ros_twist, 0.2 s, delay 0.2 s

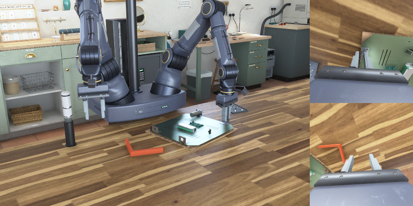R 405 -400 183, 0 0 -100, -30 -95 0, 48. L 428 240 42, 0 0 -100, 22 -98 0, 14. Base. Camera 1547 -836 614, -81 50 -31, 53 85 -2

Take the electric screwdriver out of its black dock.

right_twist: {linear: {x: -0.020, y: -0.005, z: 0.012}, angular: {x: 0.00, y: 0.01, z: 0.04}}
right_gripper: {position: 0.060}
left_twist: {linear: {x: 0.002, y: 0.002, z: 0.056}, angular: {x: 0.00, y: 0.00, z: 0.00}}
left_gripper: {position: 0.012}
cmd_vel: {linear: {x: 0.000, y: 0.000}, angular: {z: 0.00}}
